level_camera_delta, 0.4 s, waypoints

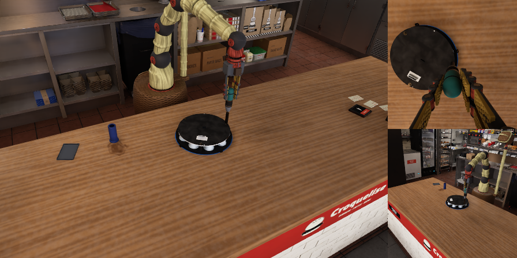R 206 759 1279, -1 100 -2, 90 1 44, 35. Base. Camera 988, 2 61 79, 100 -3 0

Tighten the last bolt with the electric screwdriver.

R500504500500500499465 B500500500
